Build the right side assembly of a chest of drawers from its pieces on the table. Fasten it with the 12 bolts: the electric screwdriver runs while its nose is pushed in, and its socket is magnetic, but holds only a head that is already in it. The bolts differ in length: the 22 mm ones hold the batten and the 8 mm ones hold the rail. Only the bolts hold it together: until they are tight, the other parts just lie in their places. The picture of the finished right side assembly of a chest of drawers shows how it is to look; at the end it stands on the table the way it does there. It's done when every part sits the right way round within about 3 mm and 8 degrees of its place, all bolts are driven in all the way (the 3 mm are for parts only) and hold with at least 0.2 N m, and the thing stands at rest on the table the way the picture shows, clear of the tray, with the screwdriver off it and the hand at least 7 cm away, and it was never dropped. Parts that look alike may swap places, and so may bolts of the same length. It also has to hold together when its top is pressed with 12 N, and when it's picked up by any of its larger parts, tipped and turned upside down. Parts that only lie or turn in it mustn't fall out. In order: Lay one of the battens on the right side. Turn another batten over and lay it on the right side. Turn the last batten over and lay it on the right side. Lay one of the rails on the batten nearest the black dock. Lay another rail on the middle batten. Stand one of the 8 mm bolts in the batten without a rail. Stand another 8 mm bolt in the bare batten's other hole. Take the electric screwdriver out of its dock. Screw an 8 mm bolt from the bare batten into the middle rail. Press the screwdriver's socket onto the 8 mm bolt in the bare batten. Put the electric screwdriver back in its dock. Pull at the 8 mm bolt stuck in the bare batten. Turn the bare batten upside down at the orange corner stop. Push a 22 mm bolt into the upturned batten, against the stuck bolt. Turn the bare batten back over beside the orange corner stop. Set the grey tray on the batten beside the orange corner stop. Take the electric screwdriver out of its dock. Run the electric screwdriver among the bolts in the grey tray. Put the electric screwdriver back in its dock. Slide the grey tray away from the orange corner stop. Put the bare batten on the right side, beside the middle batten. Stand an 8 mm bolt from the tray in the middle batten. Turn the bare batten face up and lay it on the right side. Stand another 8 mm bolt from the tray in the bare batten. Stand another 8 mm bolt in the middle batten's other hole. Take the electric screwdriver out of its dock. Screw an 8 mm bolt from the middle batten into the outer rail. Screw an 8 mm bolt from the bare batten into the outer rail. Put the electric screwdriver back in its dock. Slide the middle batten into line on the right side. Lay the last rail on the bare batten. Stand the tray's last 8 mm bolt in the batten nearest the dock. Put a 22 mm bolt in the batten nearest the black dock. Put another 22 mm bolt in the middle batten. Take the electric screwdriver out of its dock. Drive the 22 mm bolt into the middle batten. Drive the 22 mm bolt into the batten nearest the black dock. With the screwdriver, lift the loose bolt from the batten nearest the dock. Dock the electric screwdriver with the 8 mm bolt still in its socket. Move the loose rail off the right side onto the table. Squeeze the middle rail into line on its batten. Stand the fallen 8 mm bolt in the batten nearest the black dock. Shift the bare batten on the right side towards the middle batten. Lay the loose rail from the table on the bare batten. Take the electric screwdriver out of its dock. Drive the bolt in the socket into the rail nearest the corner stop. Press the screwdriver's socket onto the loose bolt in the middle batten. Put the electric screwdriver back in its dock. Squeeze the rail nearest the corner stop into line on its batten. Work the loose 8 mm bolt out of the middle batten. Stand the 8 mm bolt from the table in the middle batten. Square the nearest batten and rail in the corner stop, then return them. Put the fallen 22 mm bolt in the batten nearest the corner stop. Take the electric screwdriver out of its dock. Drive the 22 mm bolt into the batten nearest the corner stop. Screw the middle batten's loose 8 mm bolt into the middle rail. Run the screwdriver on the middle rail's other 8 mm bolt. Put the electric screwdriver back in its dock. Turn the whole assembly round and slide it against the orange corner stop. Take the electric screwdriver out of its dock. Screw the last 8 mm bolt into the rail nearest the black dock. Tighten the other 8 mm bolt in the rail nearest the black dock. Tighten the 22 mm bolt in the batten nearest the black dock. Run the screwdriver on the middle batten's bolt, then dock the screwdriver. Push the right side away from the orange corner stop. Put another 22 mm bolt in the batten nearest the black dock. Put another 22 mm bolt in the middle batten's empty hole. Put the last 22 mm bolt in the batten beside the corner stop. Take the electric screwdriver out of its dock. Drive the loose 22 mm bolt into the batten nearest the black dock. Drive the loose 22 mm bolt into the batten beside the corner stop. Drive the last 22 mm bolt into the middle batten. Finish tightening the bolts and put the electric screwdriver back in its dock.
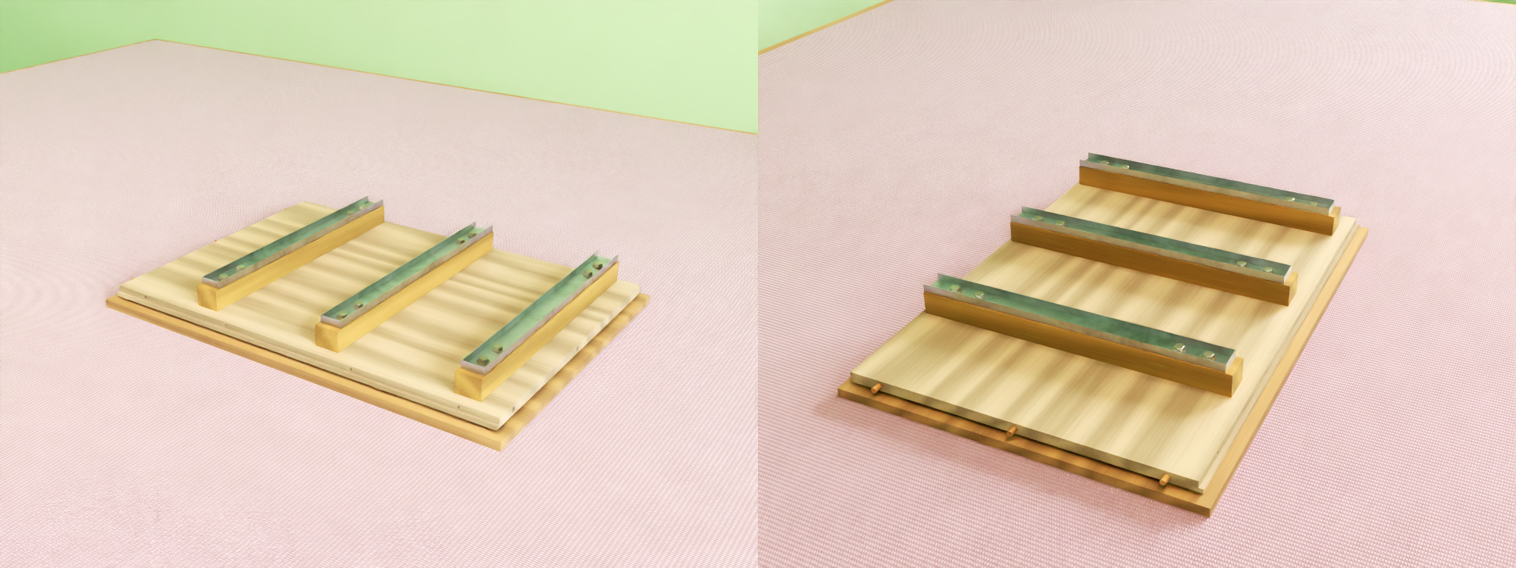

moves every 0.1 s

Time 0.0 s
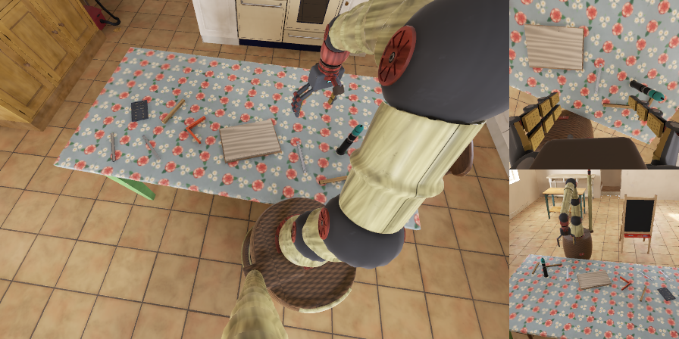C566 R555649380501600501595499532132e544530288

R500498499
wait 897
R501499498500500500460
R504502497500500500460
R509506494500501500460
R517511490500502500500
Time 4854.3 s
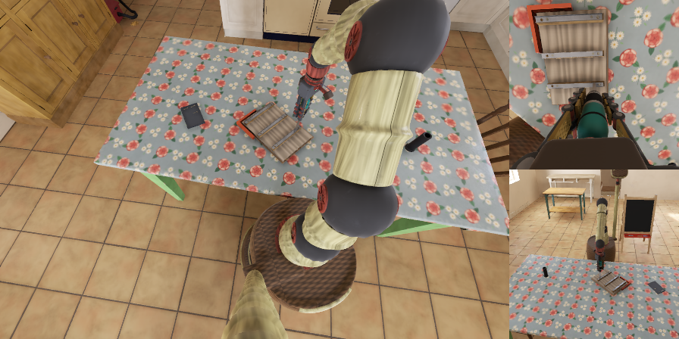C566 R552675397499600501575500567033e546543314

hold
R499502498
R499500498
R499499498
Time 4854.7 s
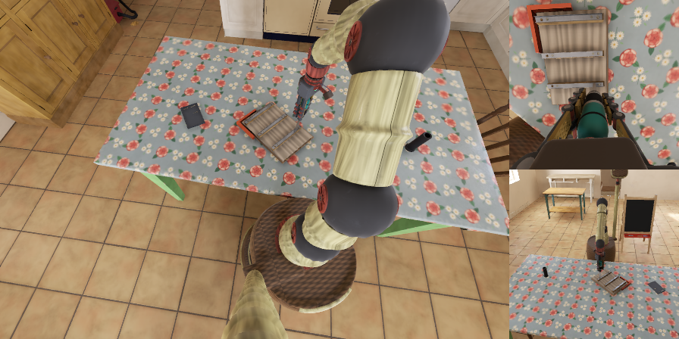C566 R552675397499600501575500567033e546543313

R499499498
hold
R499501498500500500500
R498501497501500499500
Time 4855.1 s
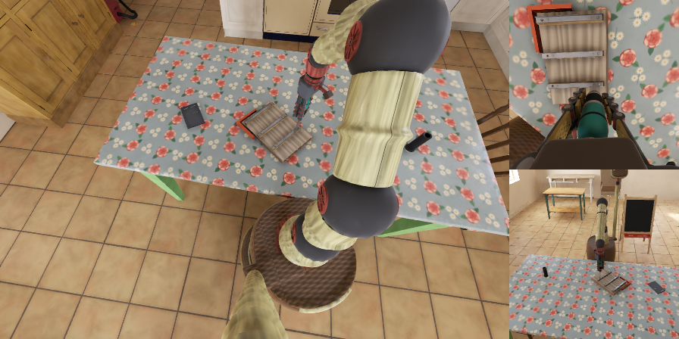C566 R552675397500600501575500567033e546543313

R497500496502500498500
R496500495502500498500
R495500495503500497500
R495501494503500497500
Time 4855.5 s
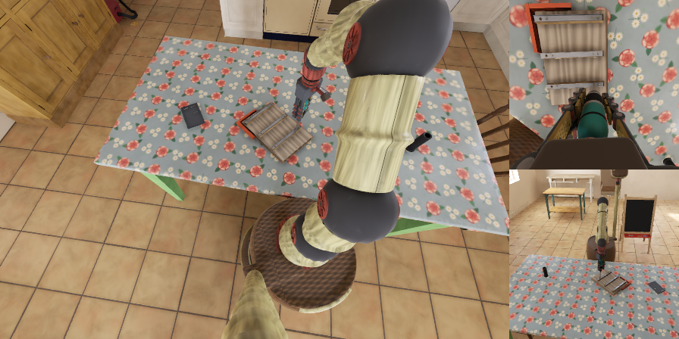C566 R551675396504600504574494567033e544541310

R494501493504500496500
R494501492504500495500
R493501492505500495500
R493501492505500495500
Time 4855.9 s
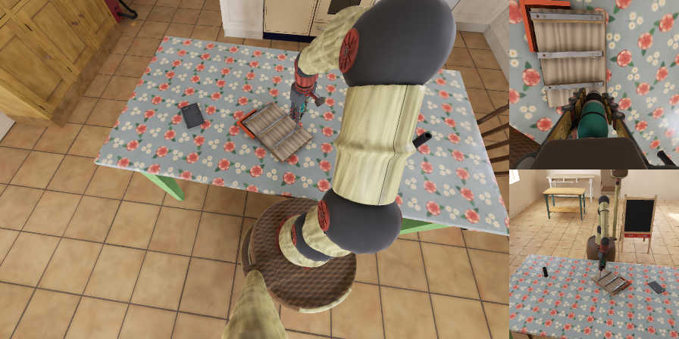C566 R548675393512599512574483566033e541540305

R492502491505500494500
R492502491505500494500
R492502491505500494500
R492503492505500495500
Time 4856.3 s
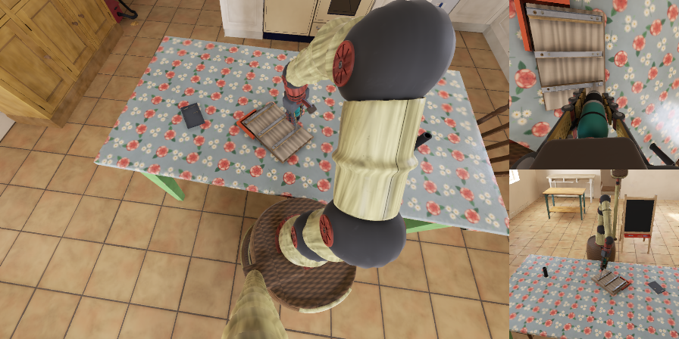C566 R545676390521595521571470564033e538539299

R492503492504500495500
R493503493504500496500
R494503493504500497500
R494503493503500497500
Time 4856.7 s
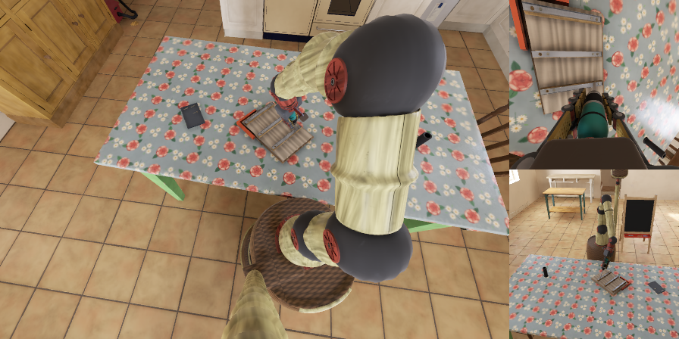C566 R542677388529592527569460561033e535540296

R495503494502500498500
R496502495501499499500
R498501497
R499500497
